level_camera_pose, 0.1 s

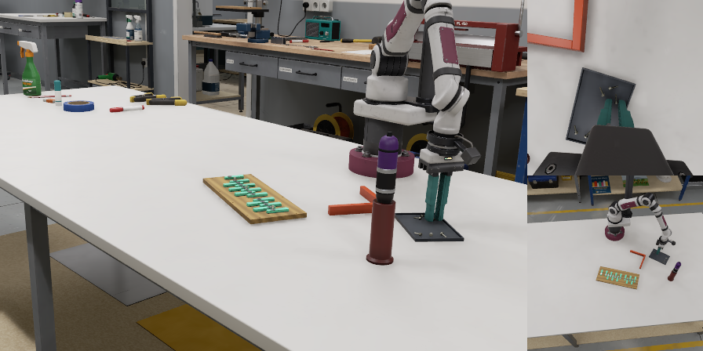R 360 434 1258, -2 100 6, 95 0 30, 11. Camera 1213, 1 27 96, 100 -2 0
R590609564498600506595500530011

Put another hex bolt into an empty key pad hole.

R590609564496599513595500530011
